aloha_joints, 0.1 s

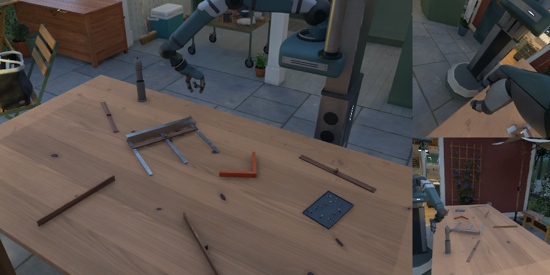R joints -30 74 60 84 -168, 504 232 69, 5 -11 -99, -93 -35 0, 14, tips 15 26 124, 15 67 126, 6 43 74. Torso joints 711. Base. Camera -362 1597 880, 43 -71 -55, -86 -51 -1
[-0.524, 1.289, 1.045, 1.463, -2.939, 0.15, 0.015, 0.026, 0.124, 0.015, 0.067, 0.126, 0.006, 0.043, 0.074, 0.711, 0.000, 0.000, 0.000]

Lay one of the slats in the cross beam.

[-0.529, 1.294, 1.037, 1.467, -2.935, 0.15, 0.016, 0.026, 0.124, 0.015, 0.068, 0.125, 0.006, 0.043, 0.074, 0.711, 0.002, 0.000, 0.005]
